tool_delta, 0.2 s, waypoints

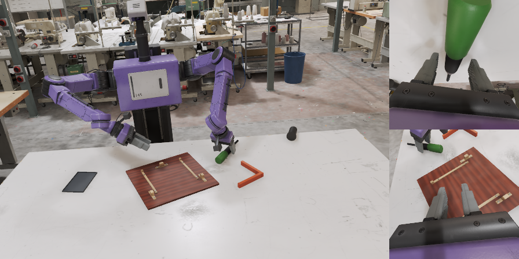R -248 645 1233, 81 59 2, 3 0 -100, 30. L 96 773 1380, 22 89 39, -87 0 49, 60. Base. Camera 1562, -3 43 90, 100 7 0

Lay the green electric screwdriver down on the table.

R500500500 L477500455500500500500 B500500500
